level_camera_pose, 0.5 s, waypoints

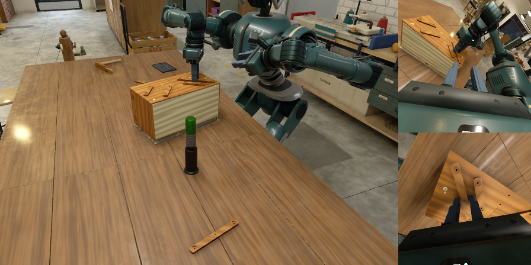R -14 427 1089, 0 100 -1, -18 -1 -98, 23. L 130 304 924, -56 34 75, 59 -47 65, 30. Base. Camera 1373, 0 53 85, 100 0 0
R497607522500600499482499402023 L533576481444534575559453565030 B500500500

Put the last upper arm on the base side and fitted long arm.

R489597532500600499482499402034 L533576481444534575559453566030
